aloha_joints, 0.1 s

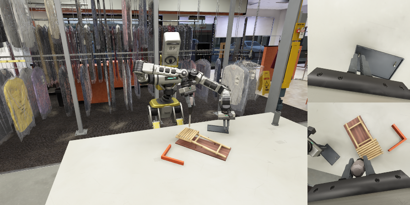R joints 117 18 -106 96 96 -66 53, 485 7 238, 35 17 -92, 42 -91 -1, 28. L joints 55 46 -59 90 -120 95 6, 489 293 32, 6 11 -99, -49 -86 -12, 10. Torso joints 350. Base. Camera 1436 -471 630, -92 22 -34, 24 97 -2
[0.957, 0.811, -1.023, 1.573, -2.097, 1.659, 0.105, 0.09, 2.038, 0.313, -1.853, 1.684, 1.682, -1.151, 0.927, 0.25, 0.350, 0.000, 0.000, 0.000]

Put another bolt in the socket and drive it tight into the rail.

[0.942, 0.803, -1.039, 1.566, -2.127, 1.636, 0.112, 0.09, 2.032, 0.313, -1.858, 1.688, 1.672, -1.145, 0.933, 0.00, 0.350, 0.000, 0.000, 0.000]
